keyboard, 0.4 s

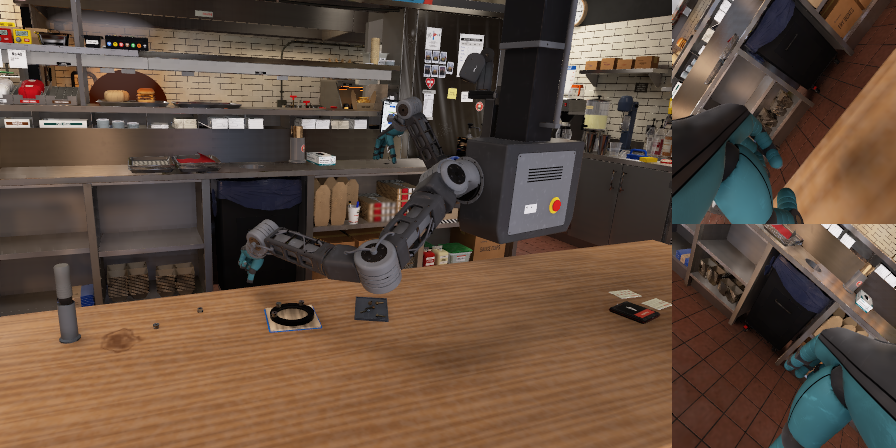R 197 250 1878, 0 100 0, -53 0 85, 96, tips 15 -12 123, 21 106 124, 4 106 125, -13 107 122. L -248 562 1387, -31 95 10, 20 16 -97, 13, tips 17 -27 106, 17 -67 107, 6 -43 74, -10 -41 66. Base. Camera 623, 1 27 96, 100 -3 0

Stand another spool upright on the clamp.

L> a16 f6 s16 i2 q7 l4 thumb 0 1 0 index 0 -1 0
